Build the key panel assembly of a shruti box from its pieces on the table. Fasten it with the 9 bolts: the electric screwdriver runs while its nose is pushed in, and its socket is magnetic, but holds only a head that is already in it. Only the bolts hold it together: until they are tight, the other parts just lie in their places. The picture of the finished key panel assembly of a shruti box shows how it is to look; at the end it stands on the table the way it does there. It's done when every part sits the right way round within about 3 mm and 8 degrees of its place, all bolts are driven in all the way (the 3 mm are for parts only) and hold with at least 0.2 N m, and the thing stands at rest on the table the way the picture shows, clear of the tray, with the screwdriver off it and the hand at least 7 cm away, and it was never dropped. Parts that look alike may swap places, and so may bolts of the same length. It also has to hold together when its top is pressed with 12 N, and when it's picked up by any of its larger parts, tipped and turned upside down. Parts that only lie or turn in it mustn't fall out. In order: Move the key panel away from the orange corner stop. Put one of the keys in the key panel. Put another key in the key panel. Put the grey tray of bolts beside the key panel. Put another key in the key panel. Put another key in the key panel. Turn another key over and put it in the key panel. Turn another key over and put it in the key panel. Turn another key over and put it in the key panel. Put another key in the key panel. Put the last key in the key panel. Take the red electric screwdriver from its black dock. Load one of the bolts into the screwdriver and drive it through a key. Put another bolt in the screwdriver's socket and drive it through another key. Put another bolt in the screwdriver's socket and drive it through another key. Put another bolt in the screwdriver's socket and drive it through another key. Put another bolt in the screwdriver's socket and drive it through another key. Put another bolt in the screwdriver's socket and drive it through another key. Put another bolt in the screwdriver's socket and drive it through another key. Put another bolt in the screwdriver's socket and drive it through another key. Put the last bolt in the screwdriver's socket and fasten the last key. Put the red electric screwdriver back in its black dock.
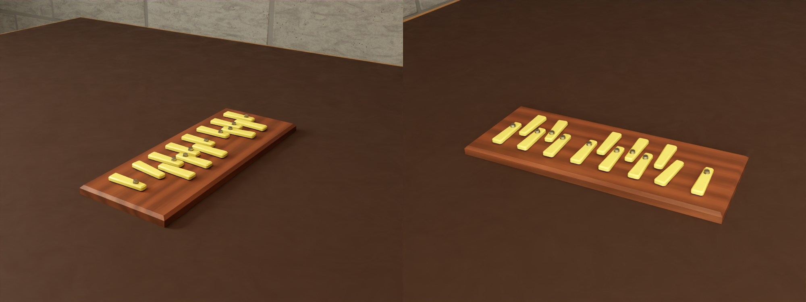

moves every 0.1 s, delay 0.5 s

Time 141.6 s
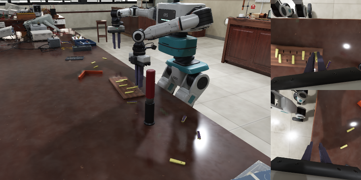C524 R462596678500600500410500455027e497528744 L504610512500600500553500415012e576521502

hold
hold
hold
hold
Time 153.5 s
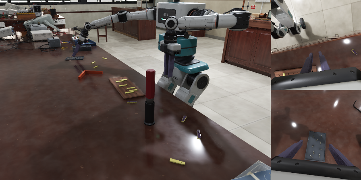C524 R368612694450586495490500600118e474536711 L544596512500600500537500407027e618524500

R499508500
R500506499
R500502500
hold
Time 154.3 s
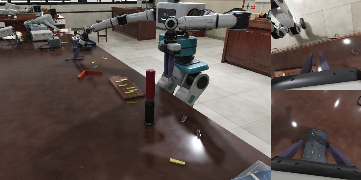C524 R368620695450587495489500599118e473541708 L544596512500600500537500407027e618524500

R500500500500500500460
R500500500500500500460
hold
R500500500500500500460
R500500500500500500490
R500500500500500500490
R500500500500500500490
hold
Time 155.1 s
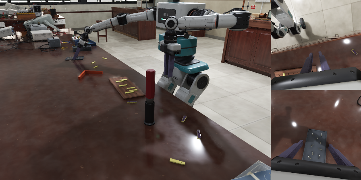C524 R368620695450586495489500599106e473541708 L544596512500600500537500407027e618524500

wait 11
R500498500
R500493500
R500487499
R501479498
R507476492499498501500
R514481486499495501500
R521489479499492501500
R524494474500490501500
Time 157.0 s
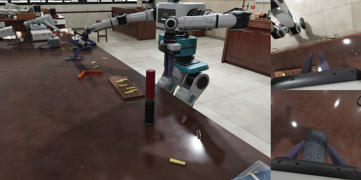C524 R368620695451587495489500599096e473541708 L544596512500600500537500407027e618524500

R526496471500489500500
R528497471499489500500
R528497471499490500500
R527497472500490501500
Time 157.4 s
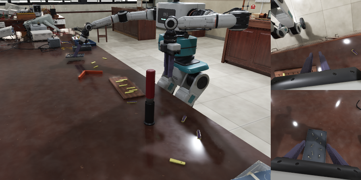C524 R371613692451587493486500599096e475536715 L544595512500600500537500407027e618524500

R527496472500490501500
R528496473499490500500
R528496472499489500500e503496505
R527497473500489500500 Le501500500
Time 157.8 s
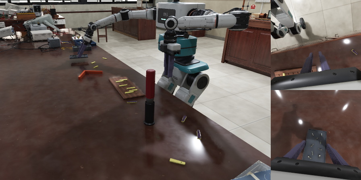C524 R382612680452587485470500596096e479533723 L544596512500600500537500407027e618524500

R527498472500490500500e501498502
R528498472499490500500
R527494470499489501500
R529497472500490500500
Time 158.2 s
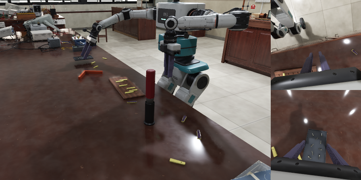C524 R394612668455586478457500590096e482532727 L544596512500600500537500407027e618524500

R528498472500490500500
R528497473499490500500e498498497
R528496473499489500500 Le501502500
R528496473499489501500e496498495
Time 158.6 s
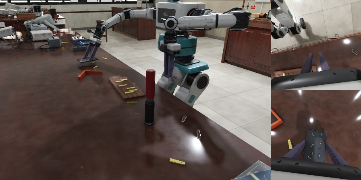C524 R406612656459586471443500582096e482531728 L543595512500600500537500407027e618523500

R528497473500490501500
R528496472499490500500
R530498473499490500500
R528498473500490500500
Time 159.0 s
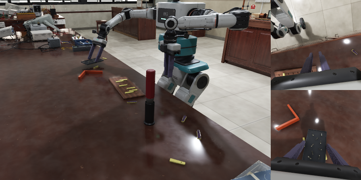C524 R418612644464587466431500572096e482531727 L544596512500600500537500407027e618523500

R528497473500489500500
R528497473499489500500
R528497474499490500500e493499486
R529496473499490500500
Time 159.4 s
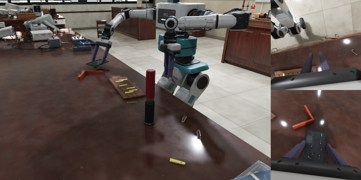C524 R430612632470587460420500560096e480531725 L544596512500600500537500407027e618524500

R530497472499490500500
R530498472499490500500
R529498473499490501500e492499479
R529497474499489501500 Le501499500
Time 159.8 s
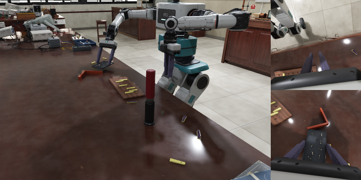C524 R441612622476587457413500549096e477532720 L544596512500600500537500407027e618524500

R529497473499489500500
R528497472499490500500
R528499473500490500500
R528497474499490500500
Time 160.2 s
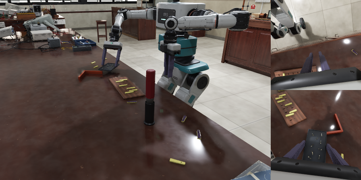C524 R455612608484587453406500533096e474532712 L544596512500600500537500407027e618524500

R529497475499490500500
R529496474499490500500
R528496473499490500500
R527497473499490500500
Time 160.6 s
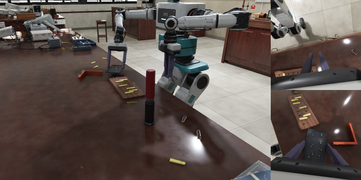C524 R468613596491586451402500518096e470532701 L544596512500600500537500407027e618524500

R527497474499490500500e500500470
R528496475499489500500 Le501501500
R528496476499489500500
R528496475499490500500
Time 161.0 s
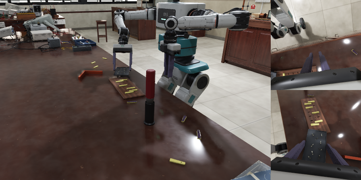C524 R480613585499587450400500502096e469533690 L544596512500600500537500407027e618524500

R529500475500490500500
R529497473499490500500
R529496474499490500500
R528496475499490500500
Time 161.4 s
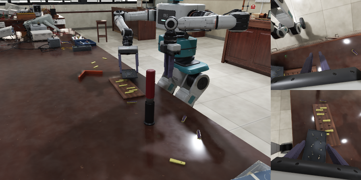C524 R491613574506587450401500488096e469534677 L544596512500600500537500407027e618525500

R525498477499491500500
R521501481499492500500
R515505486499495500500
R507509494499498500500
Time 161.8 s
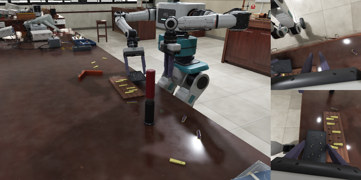C524 R505613562515587452404500471096e471535663 L544596512500600500537500407027e618524500

R501510499
R500507501
R501505501
R500503500
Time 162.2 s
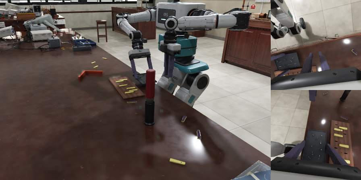C524 R516613552521587455409500457096e476538651 L544596512500600500537500407027e618524500

R500502500
R500502501
R500502501
hold
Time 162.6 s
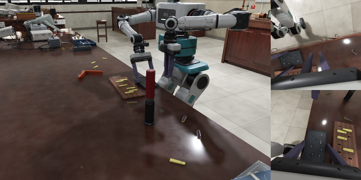C524 R518618550522586455410500456096e477541649 L544596512500600500537500407027e618524500

hold
hold
hold
hold
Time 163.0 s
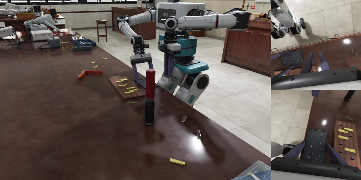C524 R518620550522586454410500456096e478542649 L544596512500600500537500407027e618524500

R501503500501500500514
R501503500501500500513
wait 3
R500501500 L500500500
hold
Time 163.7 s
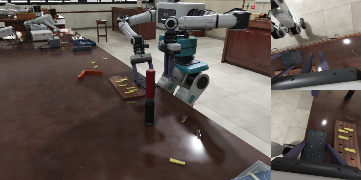C524 R518620550522586455410500456096e478542648 L544595512500600500537500407027e618524500

hold
hold
hold
hold
hold
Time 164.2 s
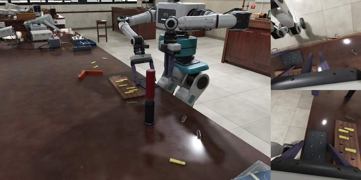C524 R518621550522587455410500456109e478542648 L544596512500600500537500407027e618524500

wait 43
R500497500
R500491500
R501480500
R501470500
R500464499
R500460498
R500460499
R500463499e499477501
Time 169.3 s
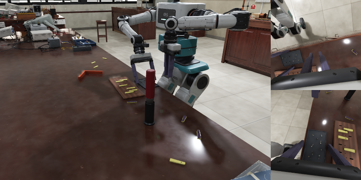C524 R518618550522587455410500456109e478541648 L544596512500600500537500407027e618524500

R500472500 Le501500500
R500482500
R500492500
hold
